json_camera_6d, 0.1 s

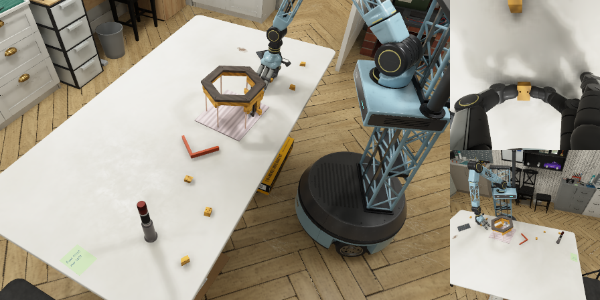R 241 -377 1917, -4 71 71, -63 53 -57, 16, tips 0 -23 158, 30 111 168, 0 17 160, -30 111 168. Base. Camera 1154, 0 -68 -73
{"arm": {"position": [0.241, -0.377, 1.917], "rotation": [0.776, 0.468, -0.424, -0.630, 0.533, -0.565], "gripper": 0.016, "thumb": [0.000, -0.023, 0.158], "index": [0.030, 0.111, 0.168], "middle": [0.000, 0.017, 0.160], "ring": [-0.030, 0.111, 0.168]}, "base": [0.000, 0.000, 0.000]}

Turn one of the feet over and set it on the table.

{"arm": {"position": [0.242, -0.376, 1.917], "rotation": [0.776, 0.467, -0.423, -0.629, 0.536, -0.562], "gripper": 0.017, "thumb": [0.000, -0.024, 0.158], "index": [0.030, 0.111, 0.167], "middle": [0.000, 0.018, 0.160], "ring": [-0.030, 0.111, 0.168]}, "base": [0.000, 0.000, 0.000]}
